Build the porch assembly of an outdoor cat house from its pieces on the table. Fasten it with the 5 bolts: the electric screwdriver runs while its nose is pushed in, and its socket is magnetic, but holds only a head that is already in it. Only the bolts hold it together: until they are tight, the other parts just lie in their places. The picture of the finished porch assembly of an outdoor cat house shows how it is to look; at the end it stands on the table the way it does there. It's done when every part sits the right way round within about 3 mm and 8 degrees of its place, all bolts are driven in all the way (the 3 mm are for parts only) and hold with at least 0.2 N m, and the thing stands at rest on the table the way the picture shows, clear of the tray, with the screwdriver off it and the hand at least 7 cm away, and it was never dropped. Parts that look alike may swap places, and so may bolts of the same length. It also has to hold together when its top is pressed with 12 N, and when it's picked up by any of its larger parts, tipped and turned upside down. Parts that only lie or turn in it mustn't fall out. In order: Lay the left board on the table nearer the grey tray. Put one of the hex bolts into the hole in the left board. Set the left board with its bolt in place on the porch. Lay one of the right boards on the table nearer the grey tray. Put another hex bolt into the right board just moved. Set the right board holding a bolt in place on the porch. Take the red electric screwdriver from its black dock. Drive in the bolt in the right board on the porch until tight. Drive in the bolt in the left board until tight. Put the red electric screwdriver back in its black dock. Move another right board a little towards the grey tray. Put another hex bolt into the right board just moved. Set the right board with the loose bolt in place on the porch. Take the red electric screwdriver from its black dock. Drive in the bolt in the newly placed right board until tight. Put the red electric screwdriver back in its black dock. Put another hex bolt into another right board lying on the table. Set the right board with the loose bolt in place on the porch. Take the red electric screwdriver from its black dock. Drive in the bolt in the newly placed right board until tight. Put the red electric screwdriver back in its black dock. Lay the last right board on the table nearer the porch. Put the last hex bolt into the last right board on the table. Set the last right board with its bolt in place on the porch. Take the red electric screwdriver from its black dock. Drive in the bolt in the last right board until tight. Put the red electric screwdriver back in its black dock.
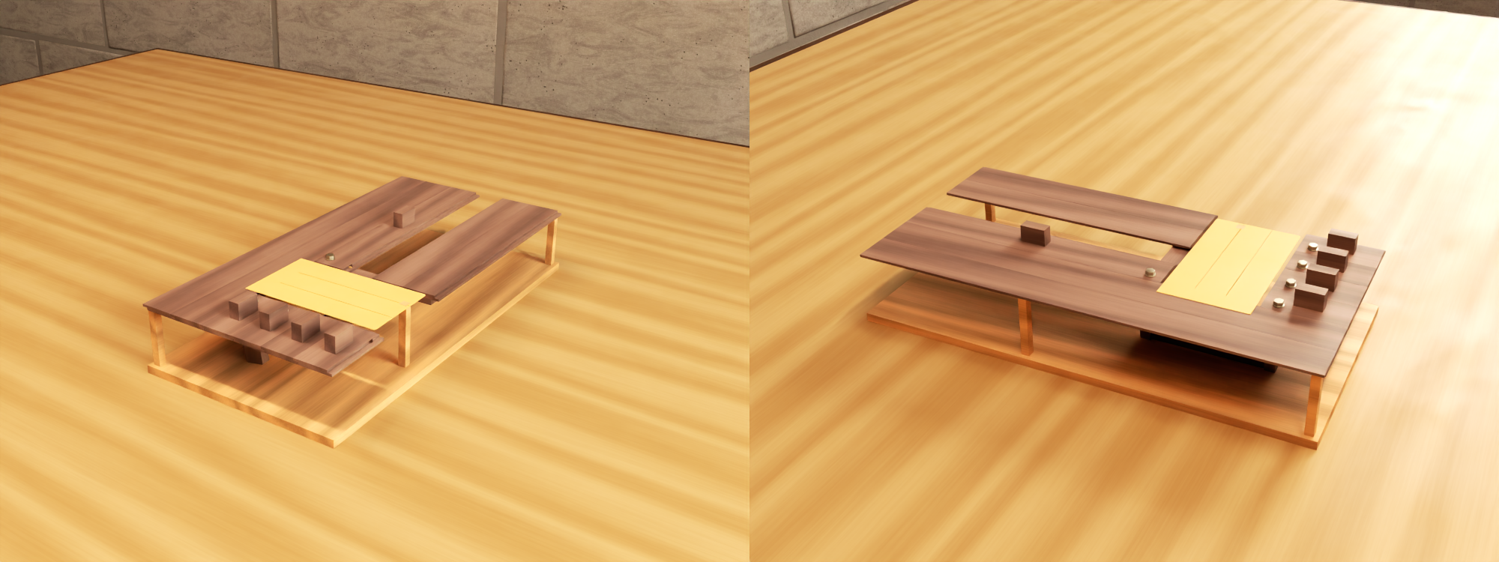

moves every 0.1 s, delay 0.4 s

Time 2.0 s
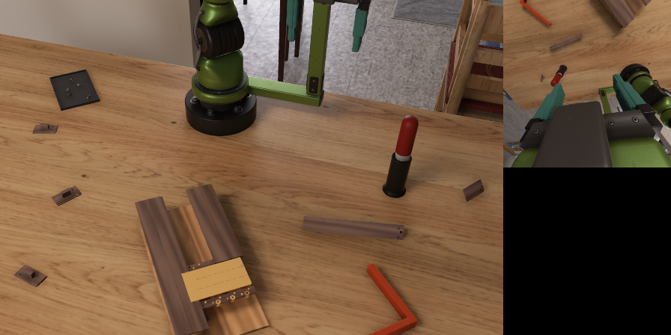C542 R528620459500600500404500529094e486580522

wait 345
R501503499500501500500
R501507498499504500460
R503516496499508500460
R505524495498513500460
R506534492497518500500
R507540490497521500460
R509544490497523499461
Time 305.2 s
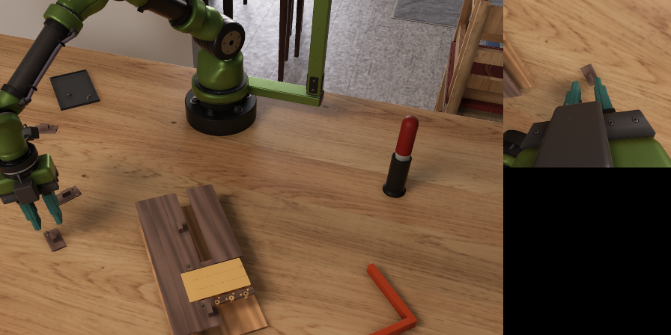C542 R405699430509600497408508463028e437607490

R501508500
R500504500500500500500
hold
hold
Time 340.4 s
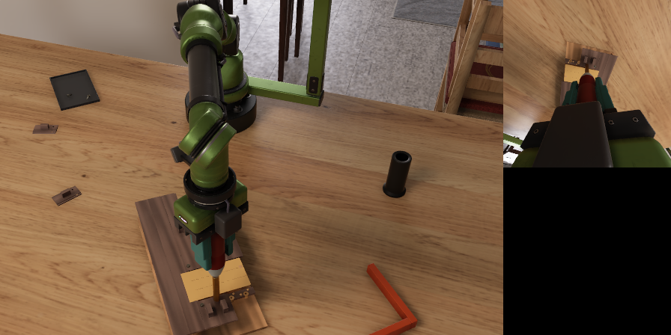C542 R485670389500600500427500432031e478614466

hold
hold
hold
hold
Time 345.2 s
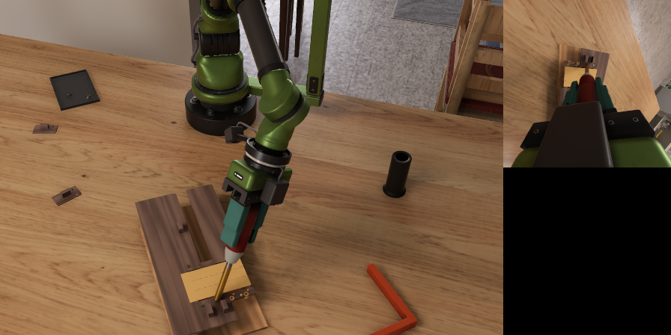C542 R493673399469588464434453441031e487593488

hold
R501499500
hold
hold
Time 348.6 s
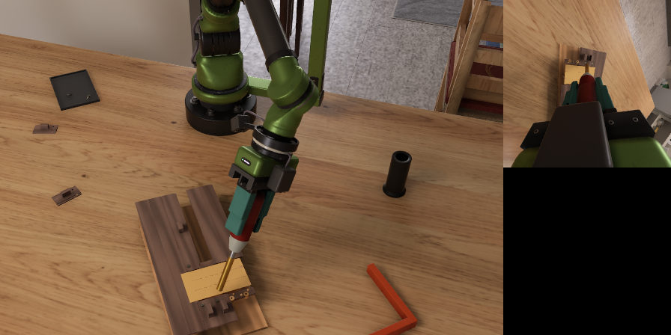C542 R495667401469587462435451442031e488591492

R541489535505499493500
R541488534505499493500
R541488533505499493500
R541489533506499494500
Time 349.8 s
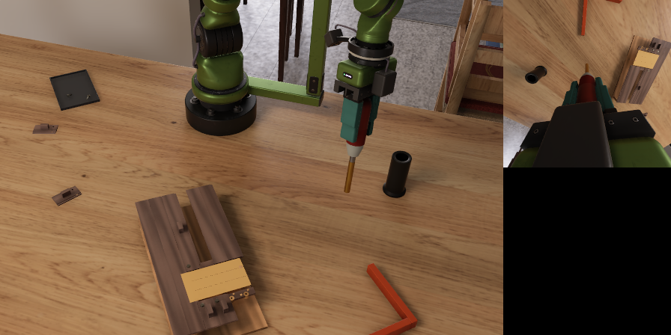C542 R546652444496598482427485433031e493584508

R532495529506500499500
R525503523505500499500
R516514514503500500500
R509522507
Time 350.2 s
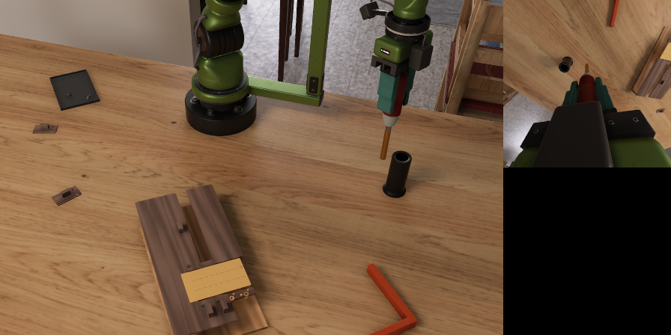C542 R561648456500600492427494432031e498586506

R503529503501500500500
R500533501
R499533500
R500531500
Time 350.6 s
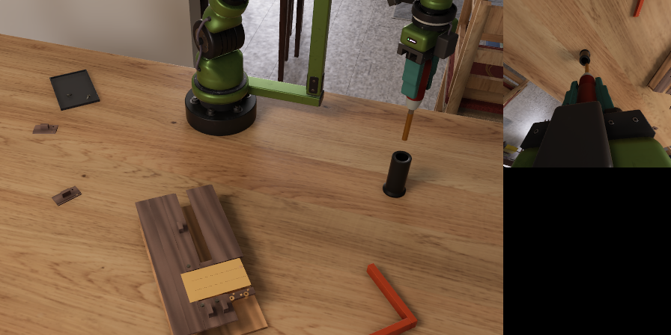C542 R572649467500600499427499432031e503588504

R500529501
R500528501
R500525500e502505491
R500522500
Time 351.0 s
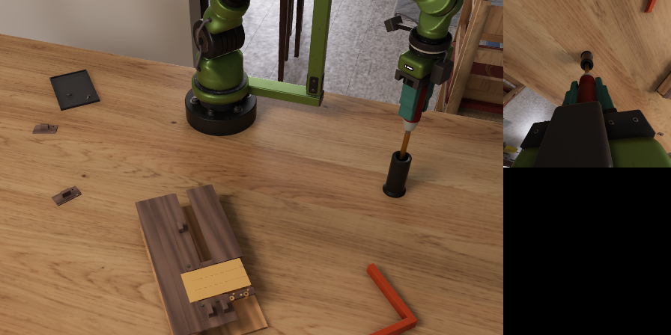C542 R573665467500600500427500432031e505590501

R499517500
R500513500
R500508500
R500504500
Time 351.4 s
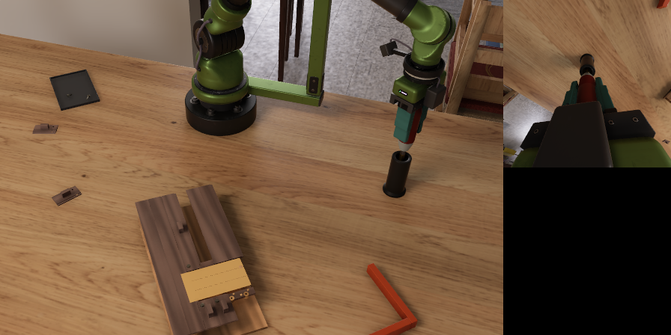C542 R573675468500600500427500432031e506592499

hold
R500501501
hold
hold
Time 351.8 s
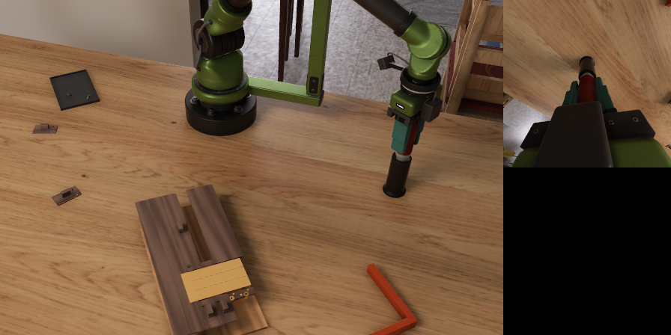C542 R573682467500600499427500432031e507593497

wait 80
R500501501501500500527
hold
hold
hold
hold
hold
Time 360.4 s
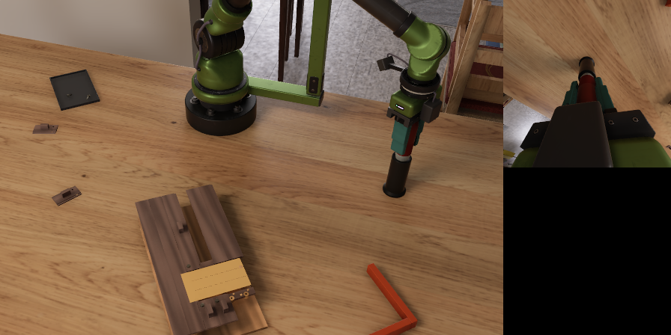C542 R573682467500600500427500432035e507593497

hold
R500495500
R500488500
R500478500
R499470500
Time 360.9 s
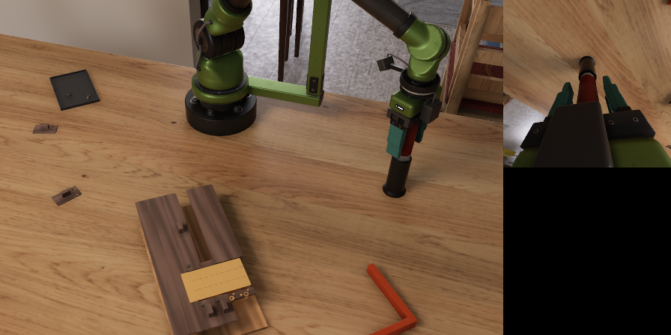C542 R573682468500600500427500432058e507593496

R500462500
R500458499
R497460497500502500500
R491466493500505500466
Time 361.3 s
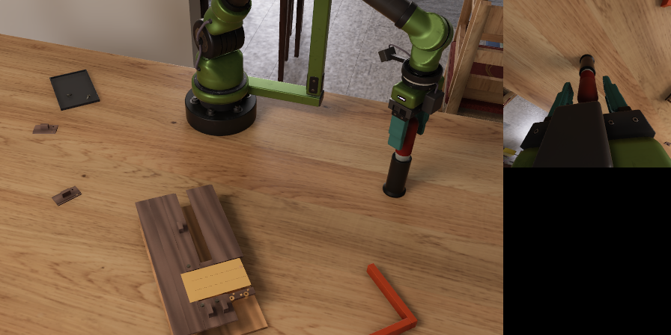C542 R573673468500600500427500432058e505591499

R483478484500509500500
R475489477500514500500
R468499470500518500500
R464506466500521500500
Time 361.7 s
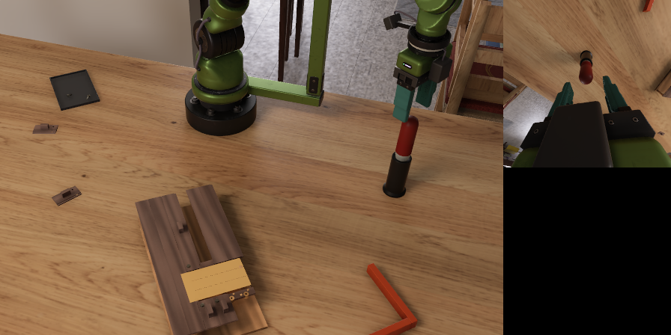C542 R572658467500600500425500434058e503589502

R461509465500522501500
R460509467500522501500
R458508469500522500500
R456509472500522500500
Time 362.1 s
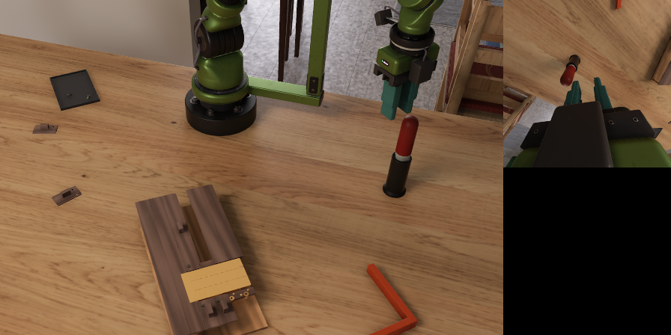C542 R560654456501600500412501452024e499587503

R454509475500522500500
R453509478500523500500
R452509480500523500500
R452509481500522500500
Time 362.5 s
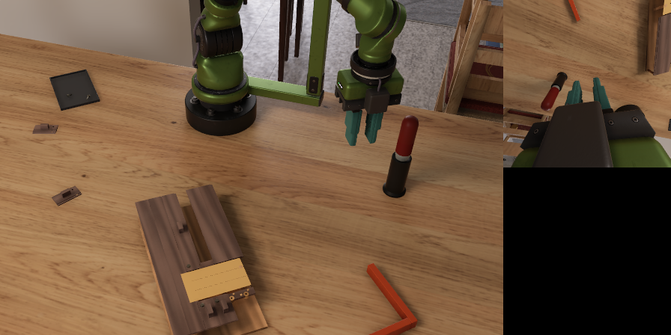C542 R543658442500600500401500483024e494587501

R451509482500522501500
R451509486500522501500
R450509490500522500500
R449509493500523500500
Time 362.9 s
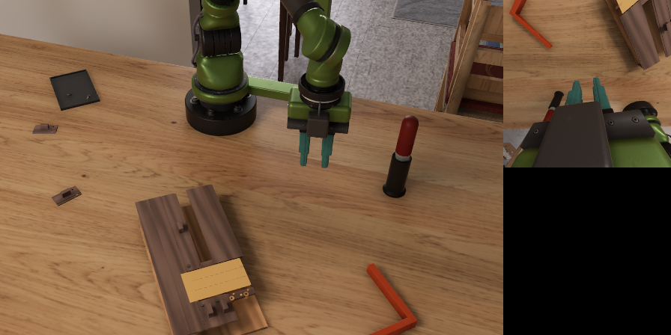C542 R520663431501600500402501521024e488587500

R448509495500523501500
R448509497500523500500
R447510499500523500500
R448510502500523500500
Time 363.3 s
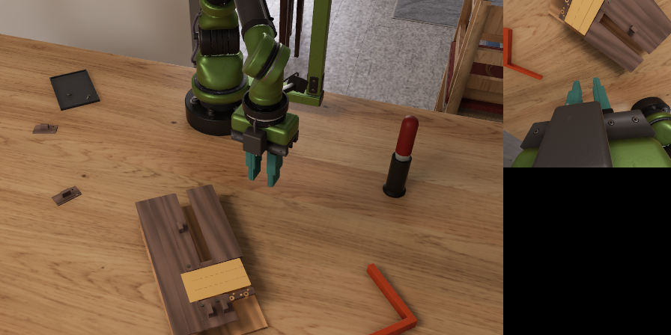C542 R498667426501600500415500552024e483587499

R449509507500523501500
R449509511500523501500
R449510513500523500500
R449510515500523500500
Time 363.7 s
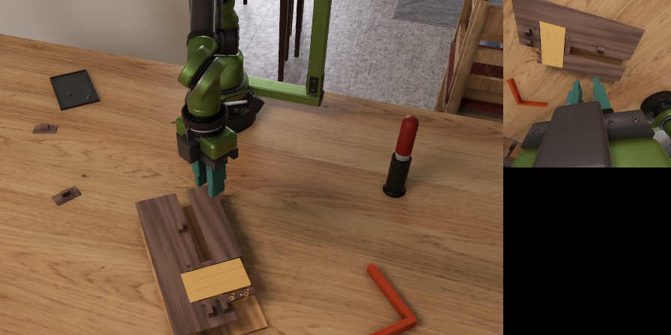C542 R478670425501600500435500576024e480587499

R450510516500523500500
R451509518500523501500
R453509522500524501500
R454509526500524500500
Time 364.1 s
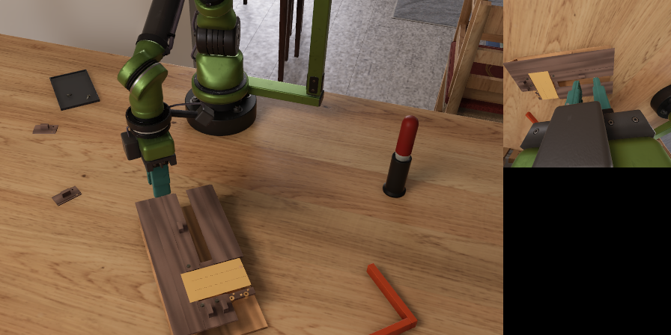C542 R453675431501600500468500595024e474587499

R456510528500524500500
R457510530500523500500
R459509532500523500500
R460509533500524501500
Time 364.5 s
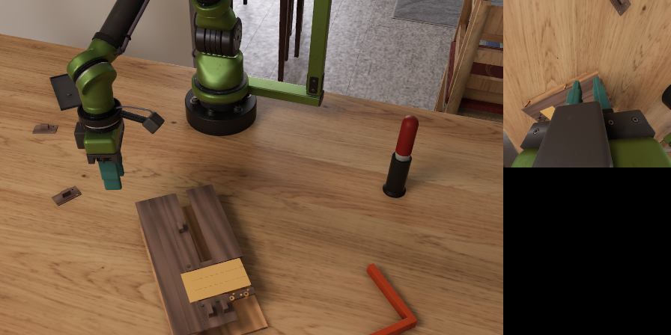C542 R433679440501600500504500600024e469587500

R462509536500524501500
R465509539500524500500
R468509541500524500500
R469510542500524500500
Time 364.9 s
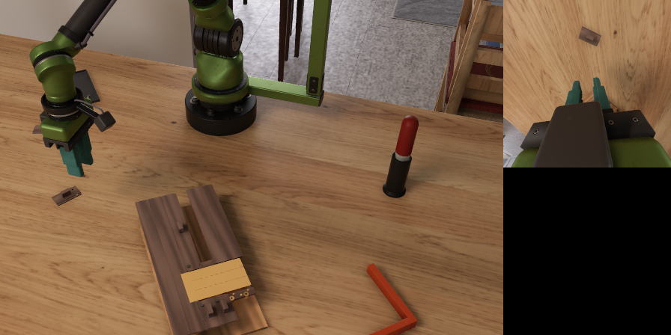C542 R417683452501600500534500594024e465588500

R472510544501524500500
R474510545501524500500
R477510546500524500500
R481510548500524500500
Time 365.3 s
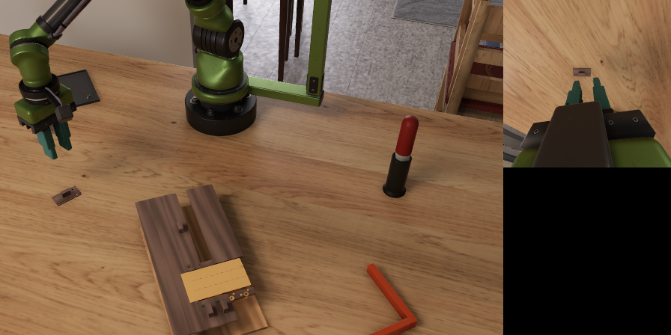C542 R402687469500600499565500576024e460588502

R484510549500524501500
R486510549500524501500
R488509549501524500500
R491509550501525500500
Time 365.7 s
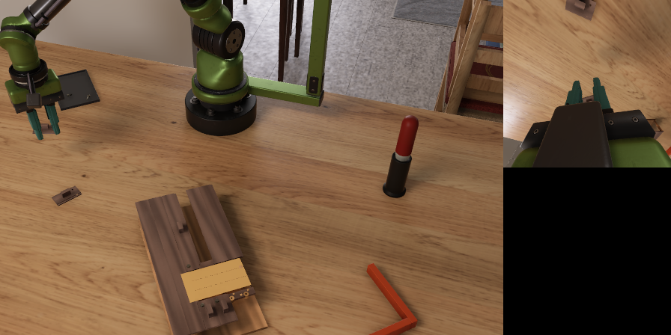C542 R390692491501600500590500543024e452590504

R495510551500525500500
R498511551500525500500
R501510552500525500500
R504510552500524500500
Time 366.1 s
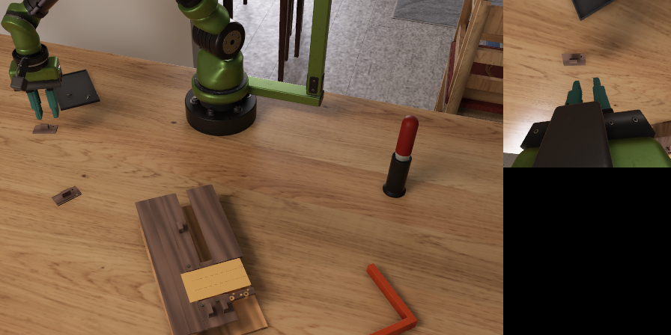C542 R384696512500600500600500508024e446592506

R504511547500522500500
R504512540501520500500e485506513
R503512530501515500500
R501511519500509500500
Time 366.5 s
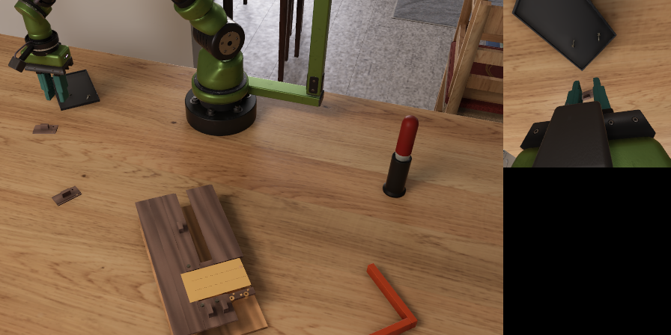C542 R384700532500600499597500475024e441593509

R500508509
R500505502
R500503500
hold
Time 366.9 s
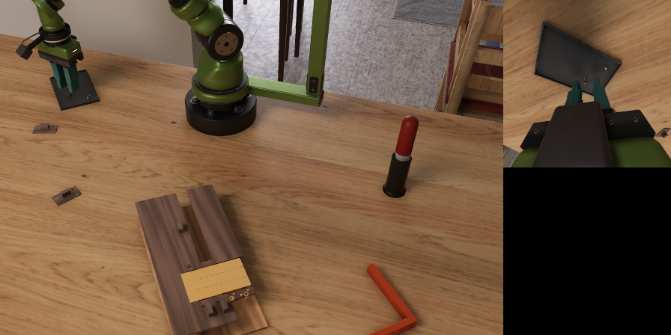C542 R386705548500600500587499451024e435596515

hold
hold
hold
hold
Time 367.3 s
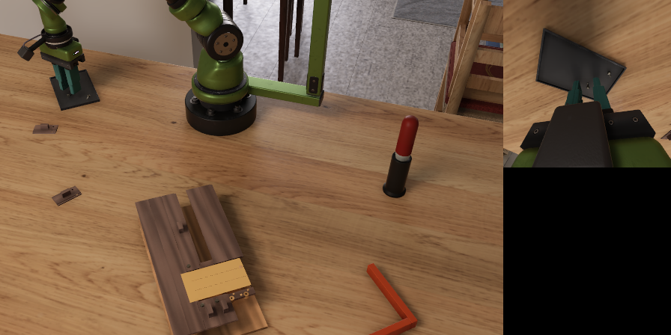C542 R386707549500600499586500450024e433598516

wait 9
R500500500500500500488
R500501500500502500500
R500502499500505500500
R500504499500506500500
R500505500500505500500
R501505500500503500500
R501506500
R500506500
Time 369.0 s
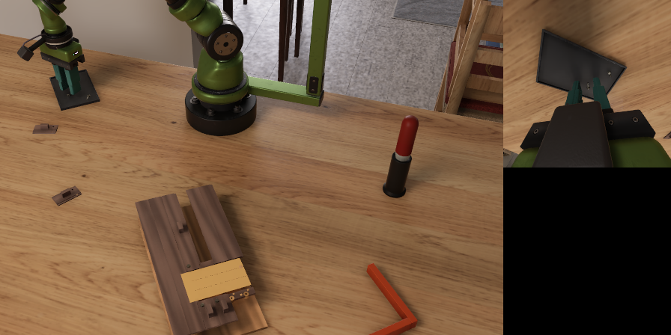C542 R386707549500600499585500447021e432598515

R500506500
R500504500
R500500500
hold
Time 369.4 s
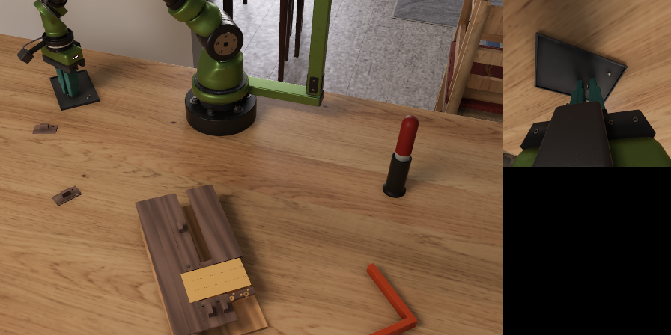C542 R386710549500600499582500443012e431599515

hold
hold
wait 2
R500500500500500500488
hold
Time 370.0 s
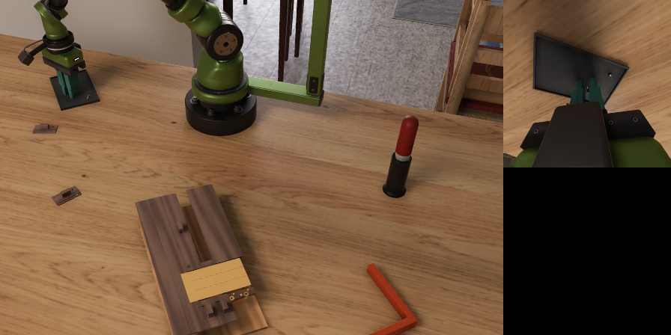C542 R386711549500600499582500443012e430600515

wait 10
R500499500
R500496500
R502494500500499500500
R506494501500496500500
R508498501500494500500
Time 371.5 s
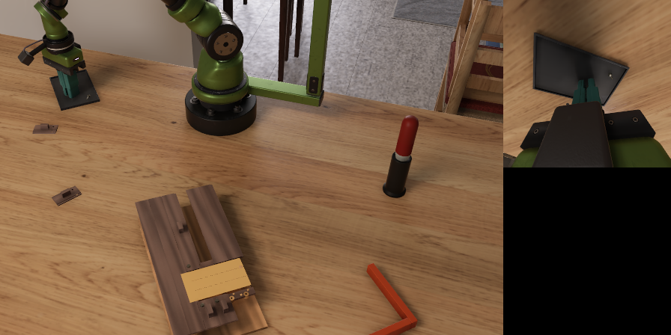C542 R386711549500600499582500443006e430600515

R507503501500495500500
R505505501500497500500
R502505501
hold
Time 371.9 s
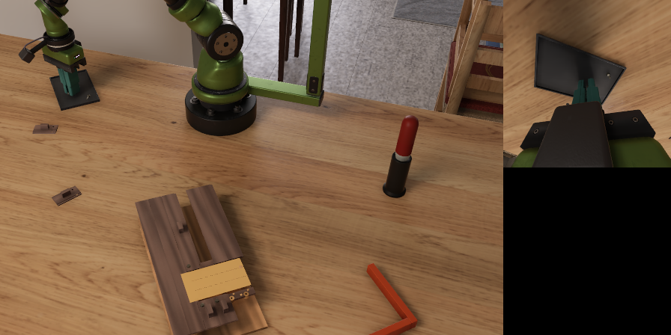C542 R387709549500600499583500445006e432598515

hold
hold
hold
hold
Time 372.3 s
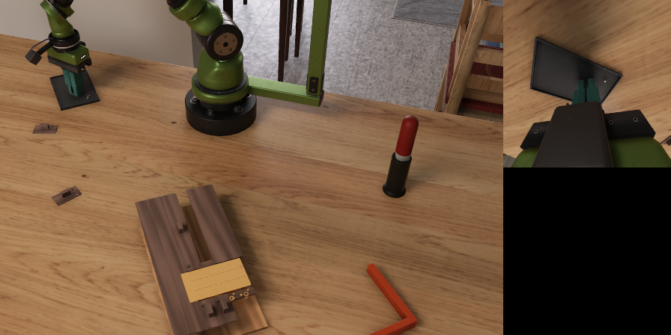C542 R389710549500600499586500449006e432598516

hold
R500501500
hold
R500500500
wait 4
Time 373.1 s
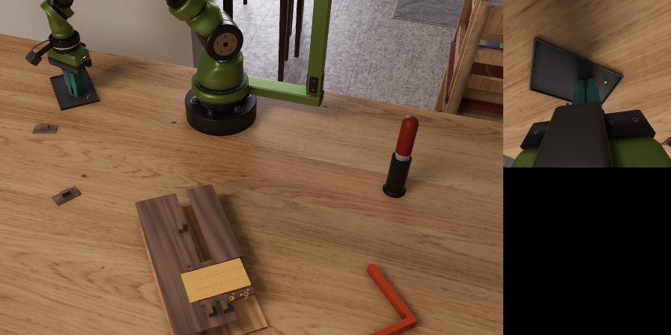C542 R389711549500600499586500449006e432598516

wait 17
R500500500500500500514
R500500500500500500506
hold
hold
hold
R500499500
R500497500
R500495499
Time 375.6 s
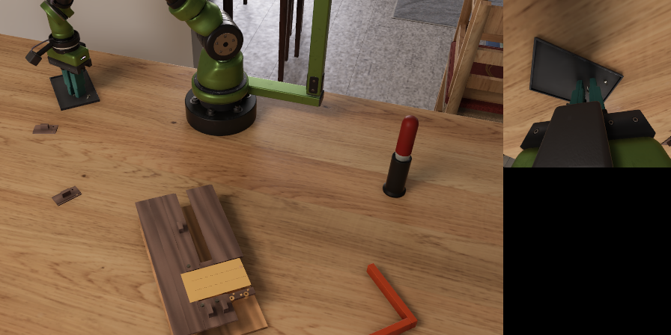C542 R389710549500600499586500449012e432598516

R499494498500500500512
R498494496
R496494494
R495496492
R495498491
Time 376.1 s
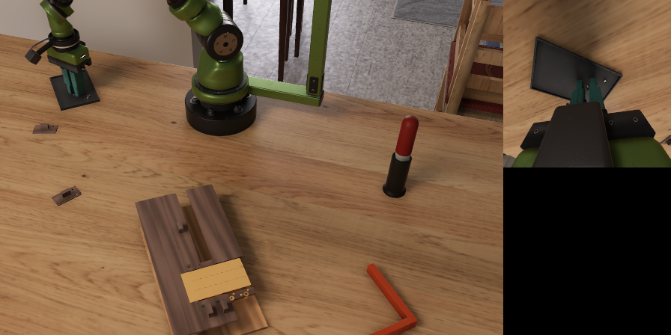C542 R389709549500600499586500449012e433597516

R496500493
R497501495
hold
hold
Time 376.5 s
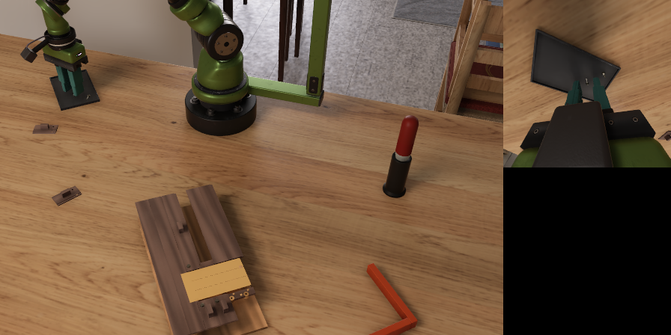C542 R387707546500600500586500449024e434597514

hold
hold
hold
hold
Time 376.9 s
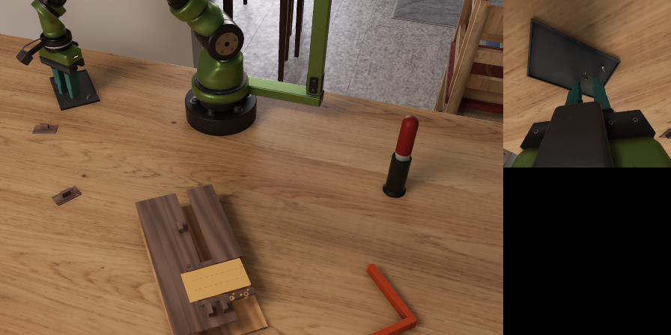C542 R386707545500600499586500449024e434597513

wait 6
R500500500500500500488
R499501500
R499503500
R500505500
R500505500
R500505500
R499505500
R500505500
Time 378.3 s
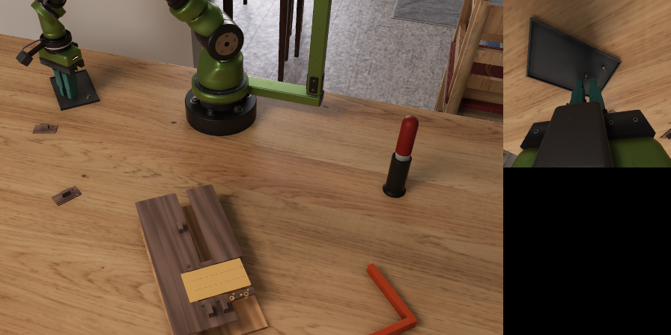C542 R386708545500600499586500449012e433598513

R500504500
R500504500500501500500
R500500500500500500500
hold
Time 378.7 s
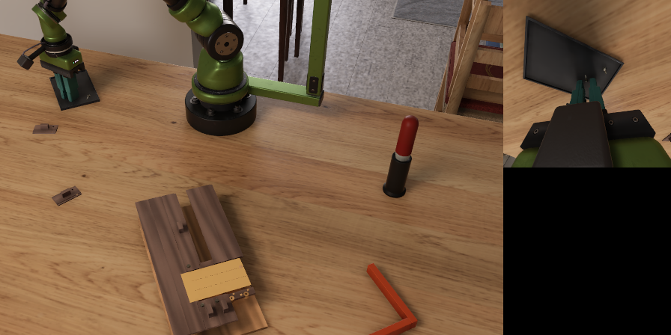C542 R386710545500600499586500449012e432599513

hold
hold
hold
hold
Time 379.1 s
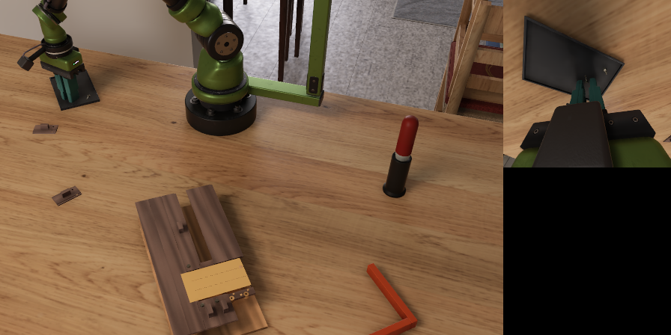C542 R386711545500600500586500449012e432599513

R500500500500500500488
hold
hold
hold
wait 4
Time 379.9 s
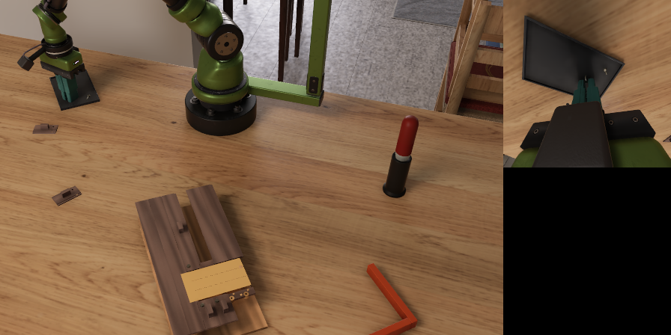C542 R386711545500600500586500449006e432599513

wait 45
R500498500
R500496500
R500492500
R501490496499500501500
R502489488496498504500
R505491478492496506500
R507493466488493509500
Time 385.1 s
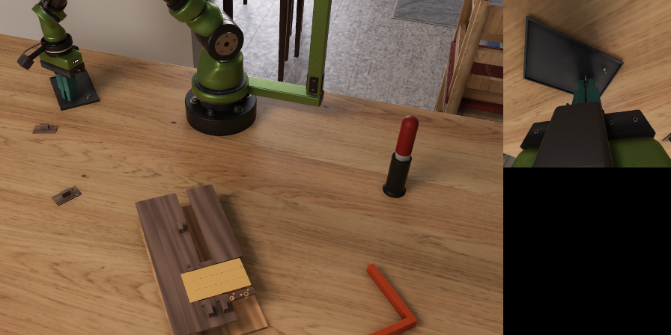C542 R386709545500600499586500449006e432598513

R509494456484491511500
R511495451481490512500
R512495450479490511500e511492511
R513495449478489510500e503498501
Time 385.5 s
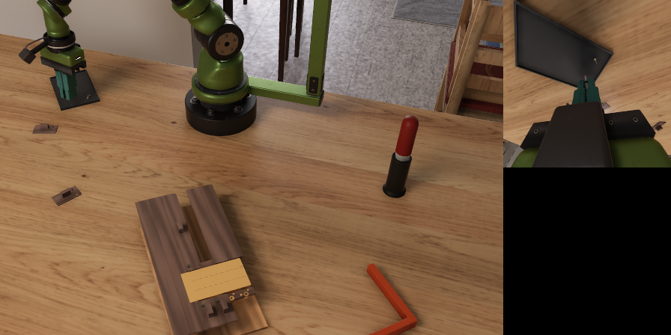C542 R387705538493599491588502453006e438594515

R513494448477489508500e496502496
R514493448476489507500
R515493448476488505500e484509495
R515493448476488503500e479514489
